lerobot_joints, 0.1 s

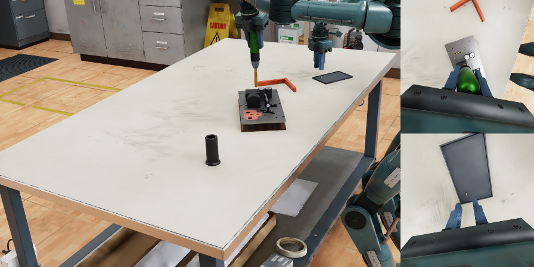R joints 84 58 -111 87 -92 64 156, 473 -363 61, 0 0 -100, -82 58 0, 26. L joints 96 18 -94 64 -73 81 133, 571 52 261, -2 -26 -97, -100 3 1, 34. Torso joints 410. Base. Camera -252 1719 776, 50 -76 -42, -85 -52 -7
{"right_j1.pos": 84.4, "right_j2.pos": 57.9, "right_j3.pos": -111.1, "right_j4.pos": 87.2, "right_j5.pos": -92.1, "right_j6.pos": 64.1, "right_j7.pos": 155.6, "right_grip.pos": 24, "left_j1.pos": 96.0, "left_j2.pos": 18.1, "left_j3.pos": -93.5, "left_j4.pos": 63.5, "left_j5.pos": -73.1, "left_j6.pos": 81.0, "left_j7.pos": 132.9, "left_grip.pos": 31, "t1.pos": 410.1, "forward.pos": 0.0, "left.pos": 0.0, "turn_left.pos": 0.0}

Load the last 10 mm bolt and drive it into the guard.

{"right_j1.pos": 84.4, "right_j2.pos": 58.0, "right_j3.pos": -111.1, "right_j4.pos": 87.3, "right_j5.pos": -92.1, "right_j6.pos": 64.1, "right_j7.pos": 155.6, "right_grip.pos": 24, "left_j1.pos": 95.8, "left_j2.pos": 18.2, "left_j3.pos": -93.5, "left_j4.pos": 63.6, "left_j5.pos": -73.2, "left_j6.pos": 80.8, "left_j7.pos": 132.8, "left_grip.pos": 0, "t1.pos": 410.2, "forward.pos": 0.0, "left.pos": 0.0, "turn_left.pos": 0.0}
